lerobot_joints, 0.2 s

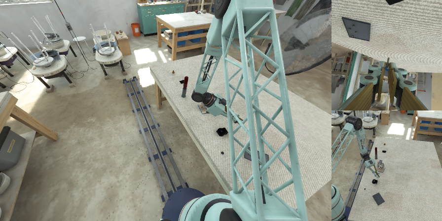R joints -12 53 122 -67 66 -7, 604 -168 170, -14 -89 -44, 99 -14 -2, 8. Torso joints 155. Base. Head 12 50. Camera 55 226 820, 63 13 -77, 21 -98 0
{"j1.pos": -12.1, "j2.pos": 52.6, "j3.pos": 121.9, "j4.pos": -66.8, "j5.pos": 66.1, "j6.pos": -7.0, "grip.pos": 5, "t1.pos": 155.0, "forward.pos": 0.0, "left.pos": 0.0, "turn_left.pos": 0.0, "pan.pos": 12.0, "tilt.pos": 50.1}

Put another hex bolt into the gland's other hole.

{"j1.pos": -16.7, "j2.pos": 55.8, "j3.pos": 119.5, "j4.pos": -69.5, "j5.pos": 73.1, "j6.pos": -6.4, "grip.pos": 3, "t1.pos": 155.0, "forward.pos": 0.0, "left.pos": 0.0, "turn_left.pos": 0.0, "pan.pos": 12.0, "tilt.pos": 50.1}
